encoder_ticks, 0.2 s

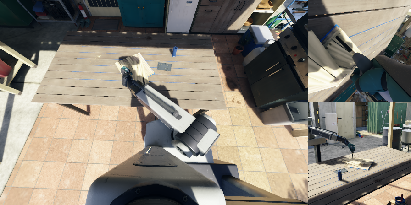R joints -46 73 58 -59 -30 -28, 597 396 151, 88 -36 -31, 21 88 -42, 0, tips 38 65 102, 19 31 73, 5 28 74, -8 26 69, -19 29 64. Torso joints 690. Base. Camera 9 174 884, 36 1 -93, 3 -100 0
1521,2880,58,1378,1702,1724,0,38,65,102,19,31,73,5,28,74,-8,26,69,-19,29,64,690,0,0,2048

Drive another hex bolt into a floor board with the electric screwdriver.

1520,2880,55,1383,1699,1728,0,34,72,98,19,29,55,5,28,74,-8,25,68,-16,30,61,690,0,0,2048
